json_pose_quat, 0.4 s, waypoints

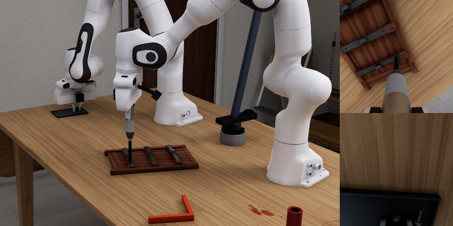R 359 -689 15, 0 0 -100, -100 1 0, 2. L 479 12 209, -1 1 -100, 71 70 0, 32. Camera 1359 1529 774, -54 -78 -31, -83 56 2
{"right": {"position": [0.359, -0.689, 0.015], "rotation": [0.001, 0.705, -0.709, 0.001], "gripper": 0.002}, "left": {"position": [0.479, 0.012, 0.209], "rotation": [0.006, -0.384, -0.923, -0.002], "gripper": 0.032}}

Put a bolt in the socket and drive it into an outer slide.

{"right": {"position": [0.362, -0.682, 0.028], "rotation": [-0.001, 0.693, -0.721, -0.004], "gripper": 0.000}, "left": {"position": [0.477, 0.014, 0.205], "rotation": [0.007, -0.384, -0.923, -0.003], "gripper": 0.000}}
